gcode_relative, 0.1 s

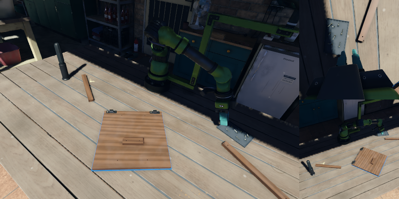R 154 446 87, -3 36 -93, 100 6 -1, 20. Camera 792 431 593, -67 -40 -62, -57 82 8

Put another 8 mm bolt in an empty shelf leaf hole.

G91 G1 X-5.6 Y18.7 Z-3.4 A0.6 B-0.4 C-2.9 S20.3
